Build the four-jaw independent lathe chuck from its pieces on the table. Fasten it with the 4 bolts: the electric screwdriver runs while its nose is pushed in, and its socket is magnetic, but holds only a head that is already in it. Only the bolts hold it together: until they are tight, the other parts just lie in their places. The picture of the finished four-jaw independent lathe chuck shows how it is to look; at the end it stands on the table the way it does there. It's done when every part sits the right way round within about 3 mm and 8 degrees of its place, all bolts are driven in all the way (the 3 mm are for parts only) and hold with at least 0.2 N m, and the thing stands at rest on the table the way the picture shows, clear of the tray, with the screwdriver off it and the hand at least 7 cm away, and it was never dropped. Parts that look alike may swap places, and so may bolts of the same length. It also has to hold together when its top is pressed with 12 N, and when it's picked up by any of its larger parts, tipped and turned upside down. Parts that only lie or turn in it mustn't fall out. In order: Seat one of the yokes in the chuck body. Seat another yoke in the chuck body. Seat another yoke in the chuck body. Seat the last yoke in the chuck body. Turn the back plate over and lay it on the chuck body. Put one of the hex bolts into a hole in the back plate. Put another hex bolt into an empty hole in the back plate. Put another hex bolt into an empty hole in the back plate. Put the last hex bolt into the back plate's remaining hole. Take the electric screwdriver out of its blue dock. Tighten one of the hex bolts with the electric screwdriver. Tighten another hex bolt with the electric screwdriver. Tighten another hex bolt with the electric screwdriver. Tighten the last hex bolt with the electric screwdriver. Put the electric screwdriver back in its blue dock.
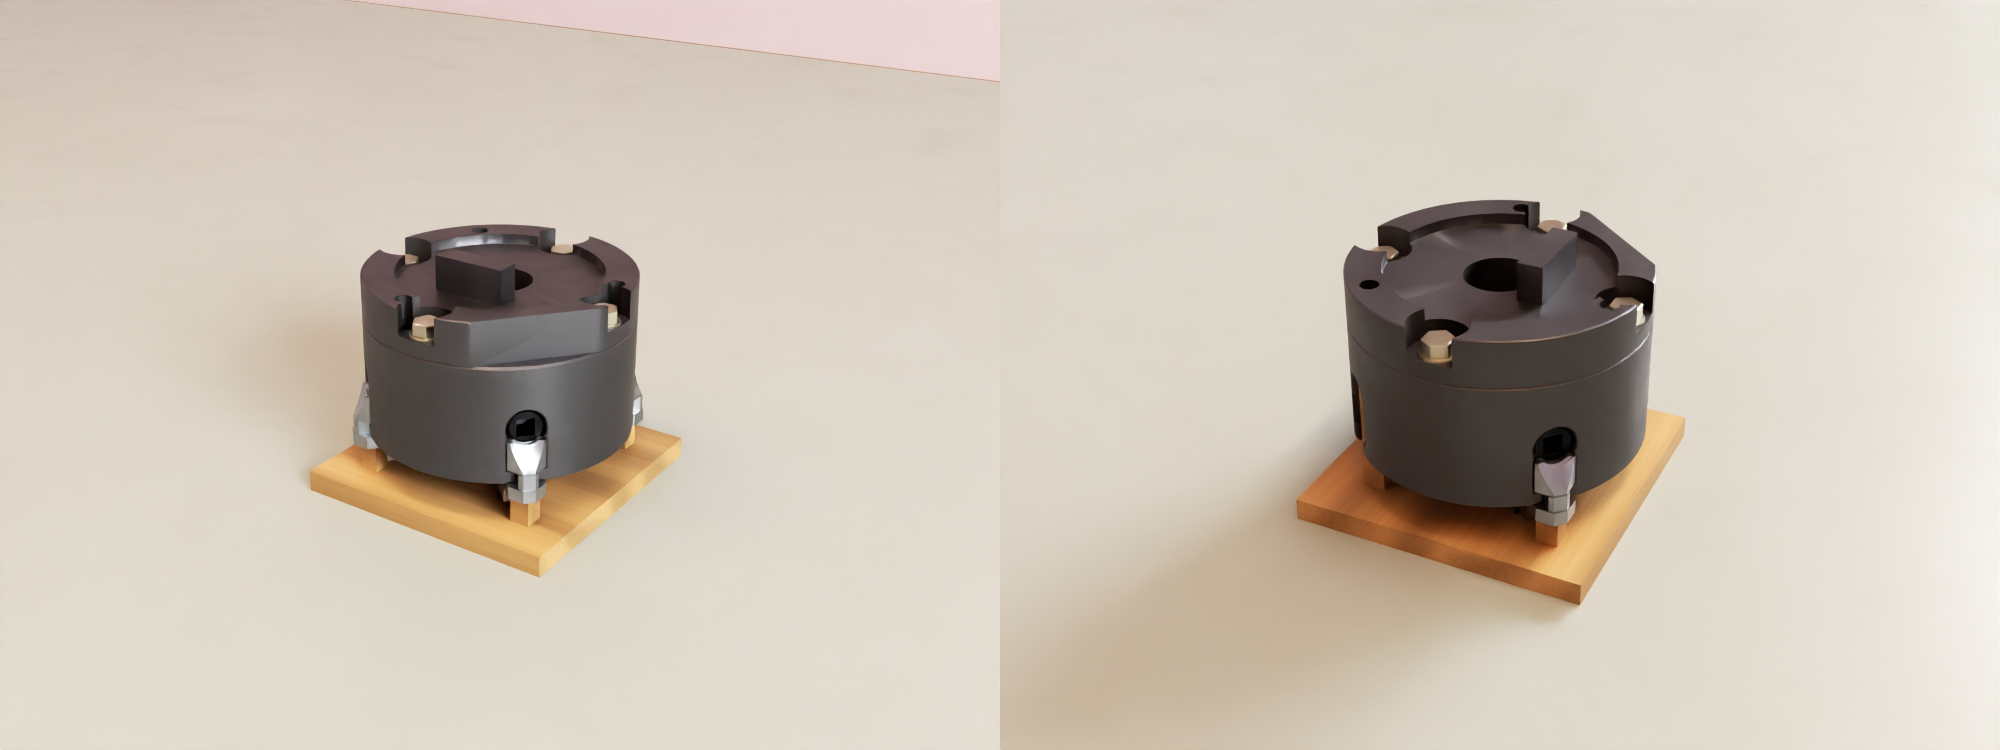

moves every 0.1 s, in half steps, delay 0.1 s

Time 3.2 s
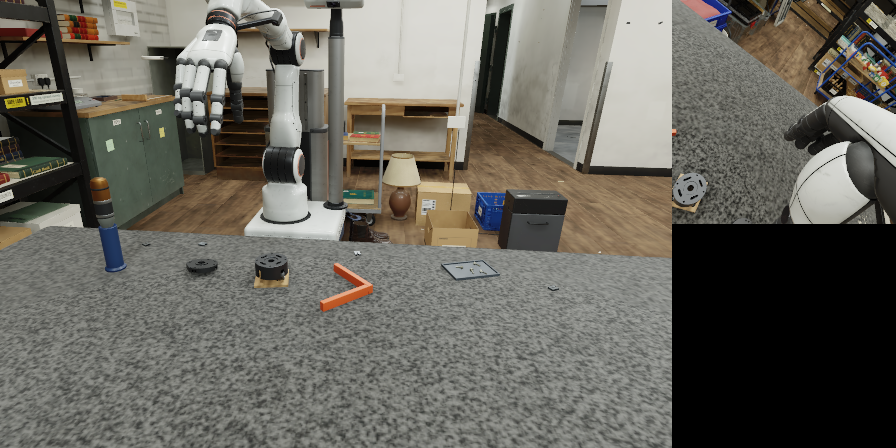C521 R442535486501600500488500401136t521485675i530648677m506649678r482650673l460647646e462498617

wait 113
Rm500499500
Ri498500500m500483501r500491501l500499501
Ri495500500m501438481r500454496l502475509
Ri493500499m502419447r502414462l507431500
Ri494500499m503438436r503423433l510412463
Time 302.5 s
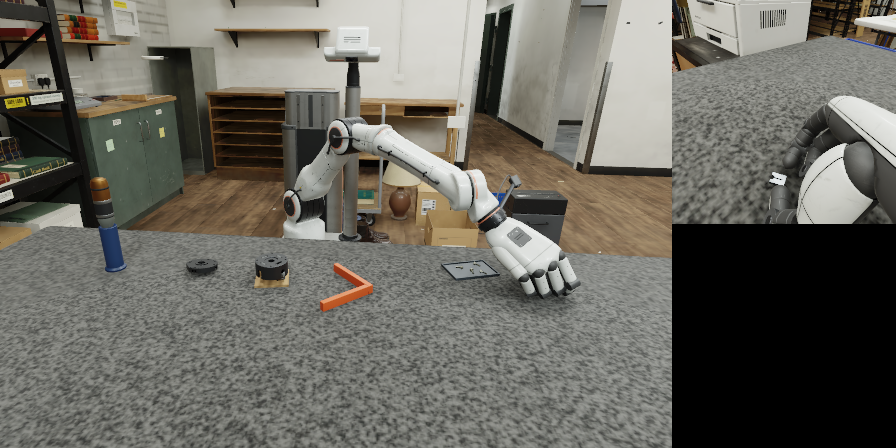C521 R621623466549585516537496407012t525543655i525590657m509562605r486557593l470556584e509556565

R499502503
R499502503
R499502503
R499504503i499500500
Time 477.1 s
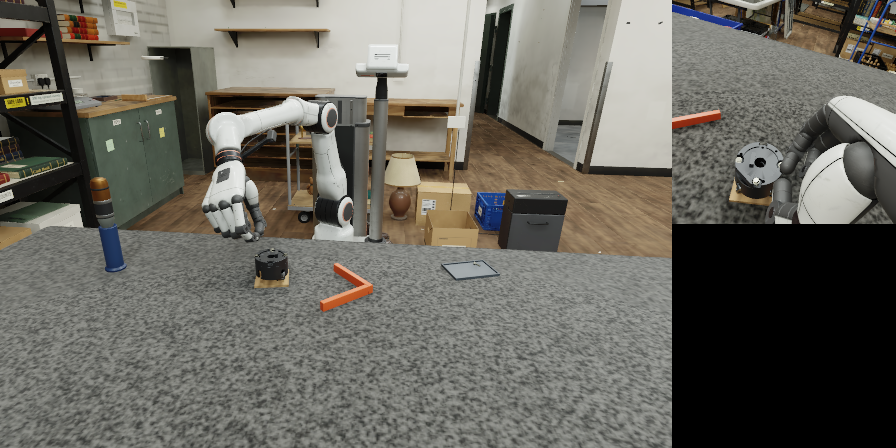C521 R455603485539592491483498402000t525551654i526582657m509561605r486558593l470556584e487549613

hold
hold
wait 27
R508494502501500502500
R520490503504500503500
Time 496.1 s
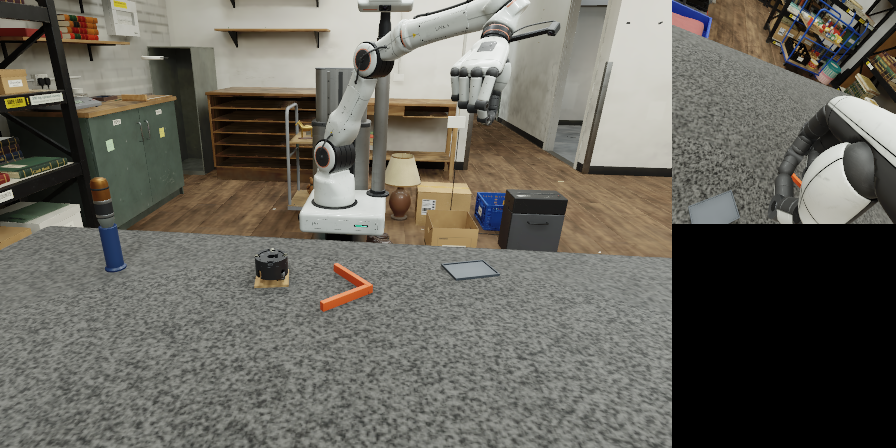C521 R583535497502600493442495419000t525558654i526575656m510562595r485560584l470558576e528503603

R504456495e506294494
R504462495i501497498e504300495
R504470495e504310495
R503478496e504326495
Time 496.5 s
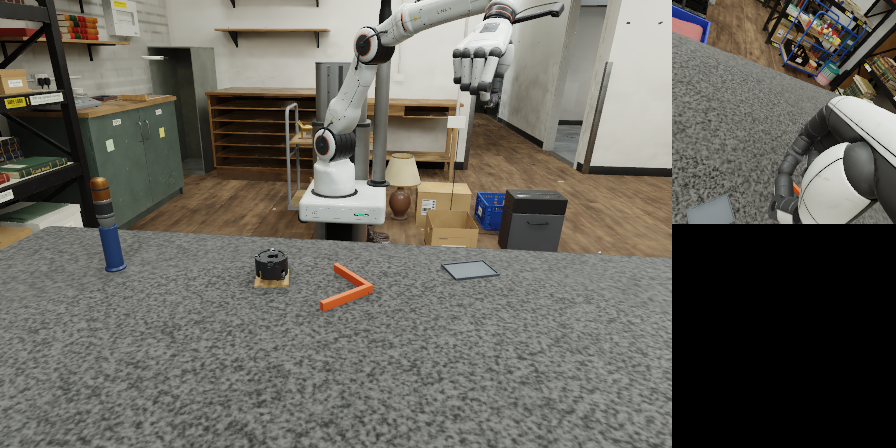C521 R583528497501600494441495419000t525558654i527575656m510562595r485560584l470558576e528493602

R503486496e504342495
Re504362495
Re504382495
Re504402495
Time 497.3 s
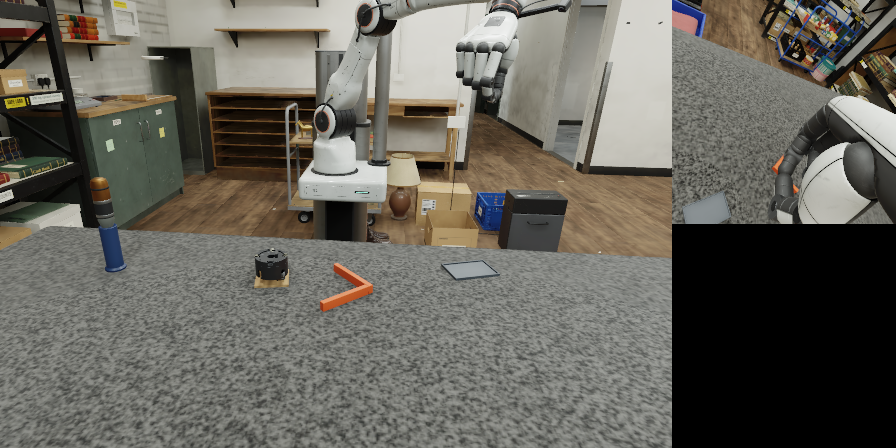C521 R583526496499600497440497420000t525558654i527575656m510562595r485560584l470558576e529475602

B521500500
B537500500
B546499500
B545499500
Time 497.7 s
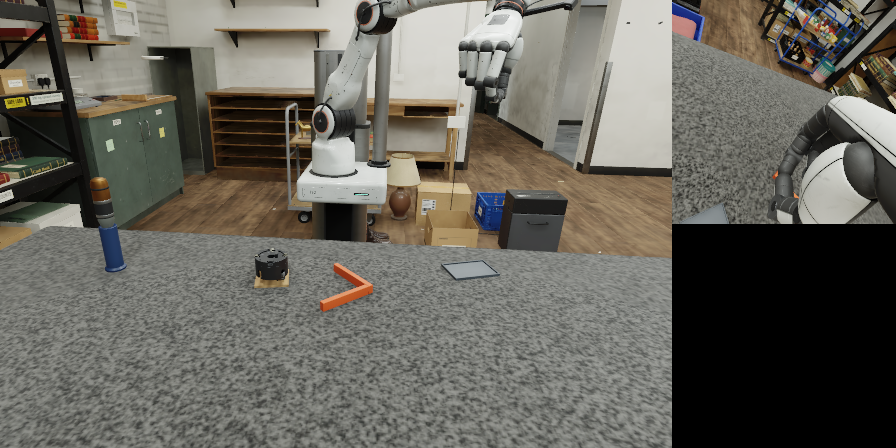C521 R582527483499600497440496420000t525558654i527575656m510562595r485560584l470558576e527475588

B538500500
B522500499
hold
hold
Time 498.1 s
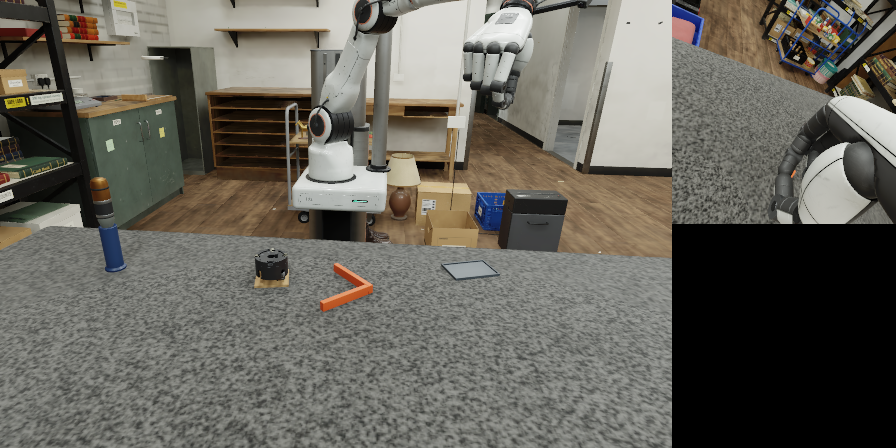C521 R580527471499600497439497420000t525558654i527575656m510562595r485560584l470558576e526475577

hold
hold
hold
hold
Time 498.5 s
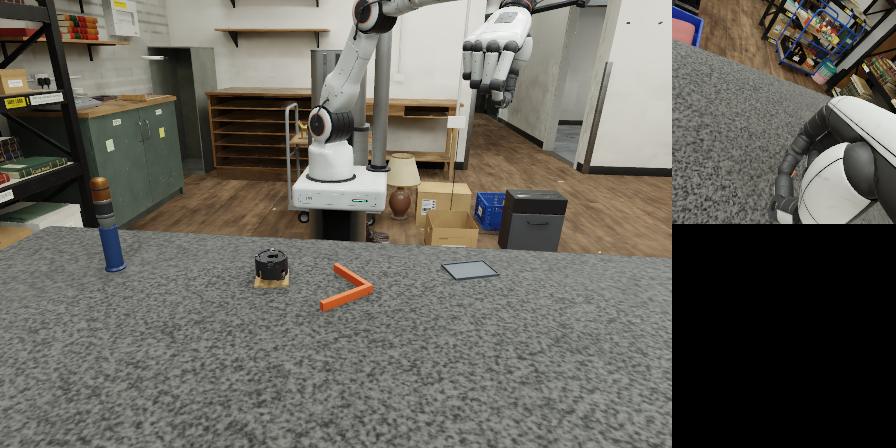C521 R580527472499600497439497420000t525558654i527575656m510562595r485560584l470558576e526475578

hold
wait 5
R492502502500504500500
R482508500502508499500
R467520497502518499500
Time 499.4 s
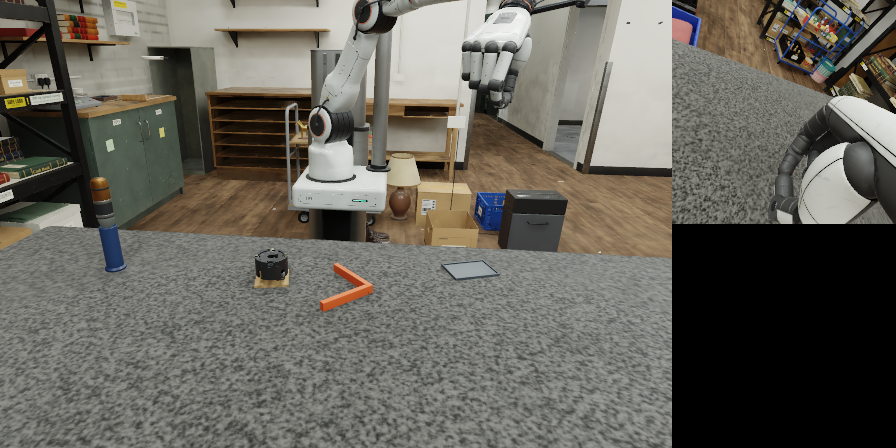C521 R578527472499600497437497422000t525558654i527575656m510562595r485560584l470558576e526475577

R448530496503528496500
R432542495505538497500
R418548494505544497500
R411558495504548498500
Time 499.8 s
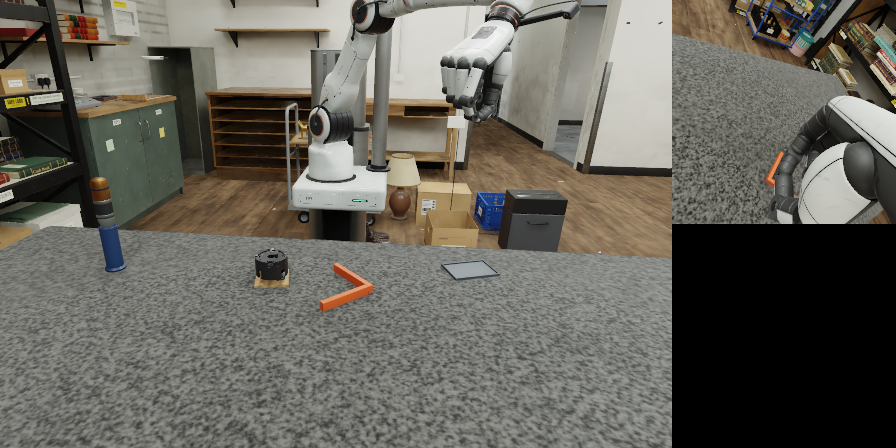C521 R565536470501600500419501442000t525558654i527575656m510562595r485560584l470558576e524476574

R410560496504550500500
R411560495504550500500
R410558493504550500500
R405558496505552502500
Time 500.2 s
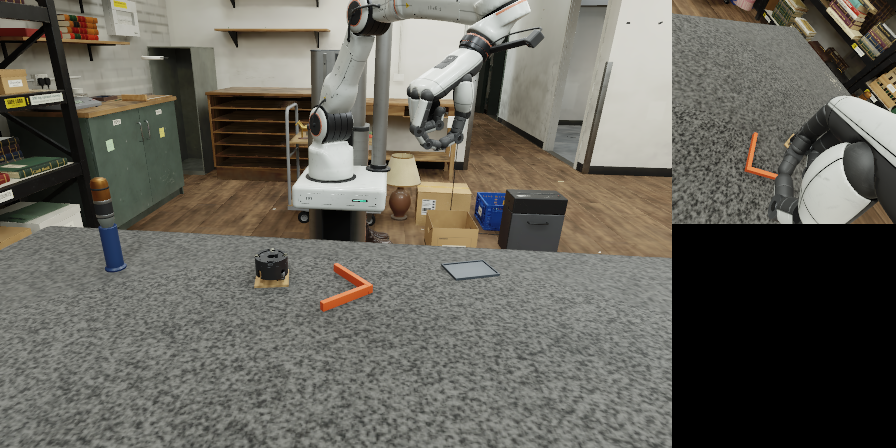C521 R546550469503600502403504476000t525558654i527575656m510562595r485560584l470558576e521478568

R406556498504552503500
R411554500504550503500
R412554504504550503500
R412556504502550504500
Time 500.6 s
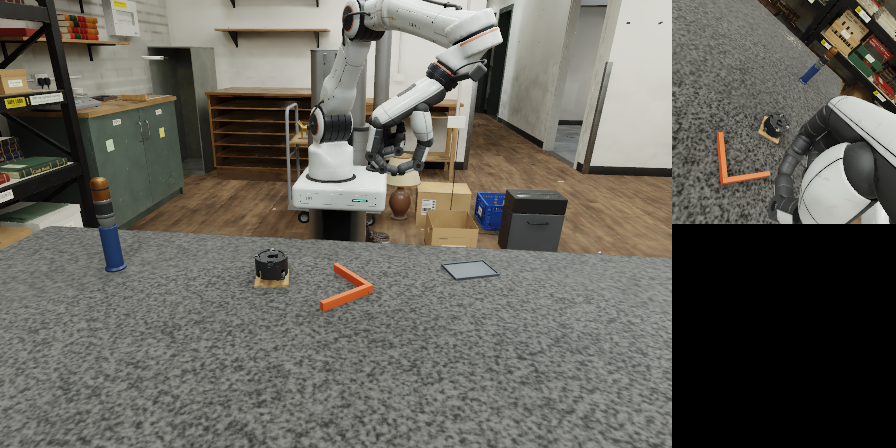C521 R526562469504600503401503515000t525558654i527575656m510562595r485560584l470558576e517482560

R412556504502550504500
R414554505501548502500
R412552506501550502500
R412550506502550504500
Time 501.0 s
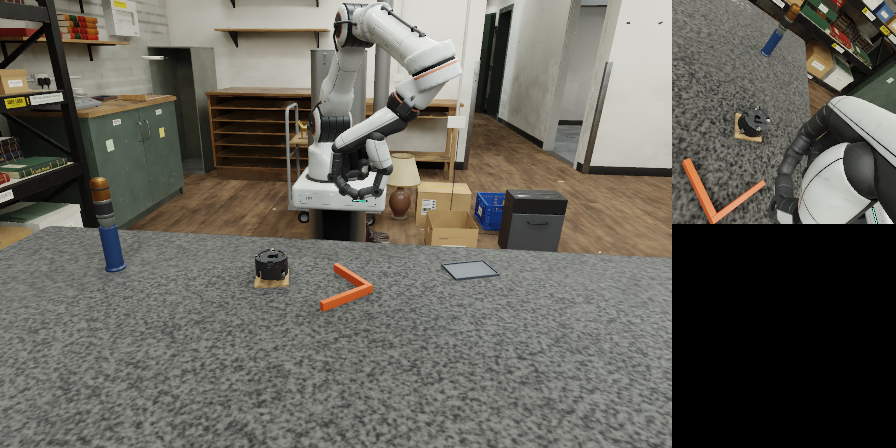C521 R507575469504600502414502551000t525558654i527575656m510562595r485560584l470558576e511486552

R412554501502550504500
R412556501502550504500
R412556506502548504500
R412556509500548504500
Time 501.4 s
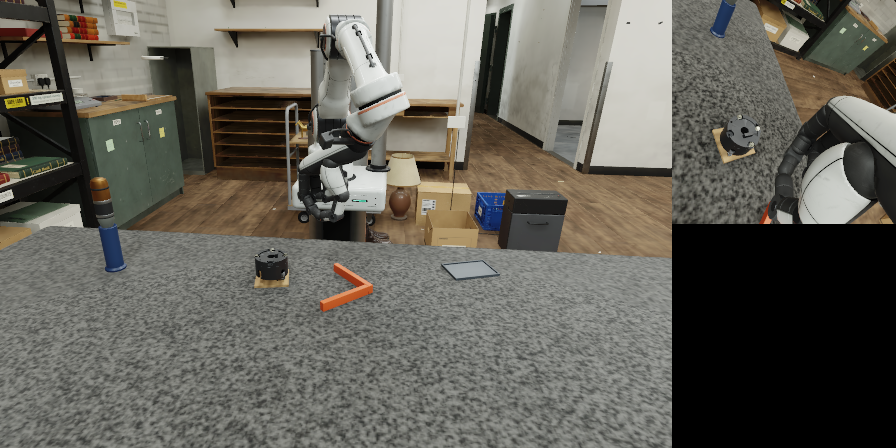C521 R489587469502600503439499579000t525558654i527575656m510562595r485560584l470558576e503494542

R413554508499548503500
R418548507499546503500
R427542507499540503500
R441532509499532503500
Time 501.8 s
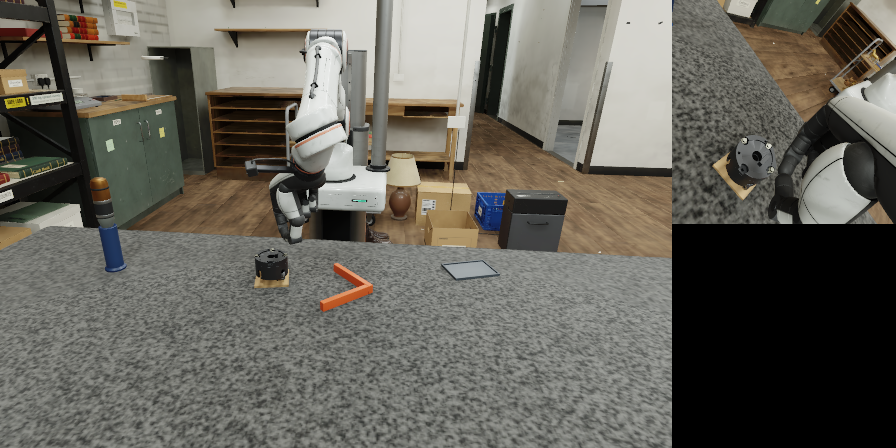C521 R471598470500600503470498595000t525558654i527575656m510562595r485560584l470558576e492502535

R461522507499522503500
R479510507499512503500
R493502504
hold
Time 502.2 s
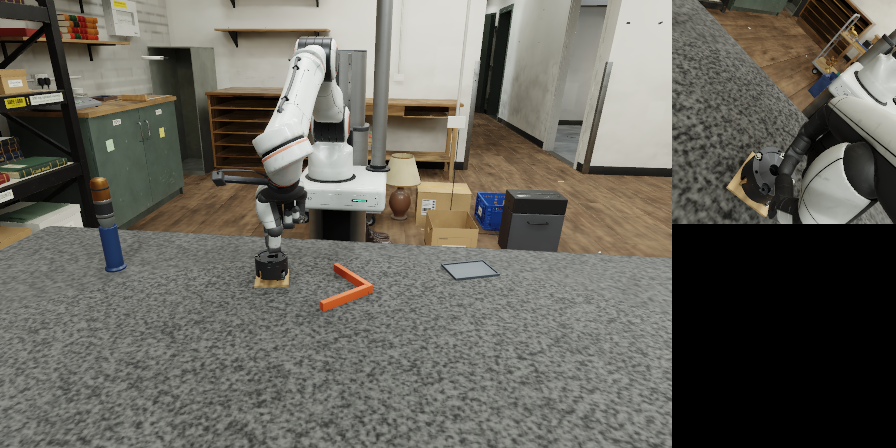C521 R466602471499600503481497598000t525558654i527575656m510562595r485560584l470558576e488505534

hold
hold
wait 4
R498502501
R500504500
